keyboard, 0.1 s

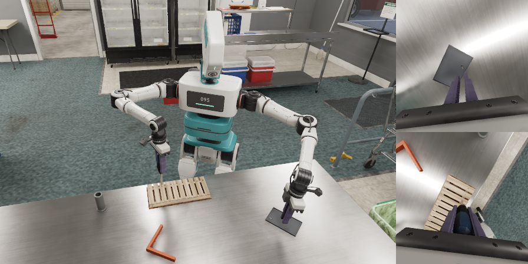R -162 882 1002, 0 100 -1, -55 1 83, 30. L 421 974 777, -8 100 0, -1 0 -100, 14. Base. Camera 1035, 2 55 83, 100 -3 0

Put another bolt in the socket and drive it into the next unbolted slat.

R> x30 L> d6 f4 q2 l1
